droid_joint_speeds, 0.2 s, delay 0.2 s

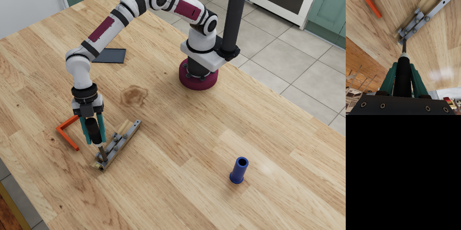R joints 0 43 70 7 65 -85, 552 81 185, 23 33 -91, -82 57 0, 33. Camera 710 585 940, -41 -43 -80, -72 69 0

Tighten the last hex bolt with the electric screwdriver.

[0.00, 0.01, 0.01, 0.01, -0.02, 0.00, 0.75]
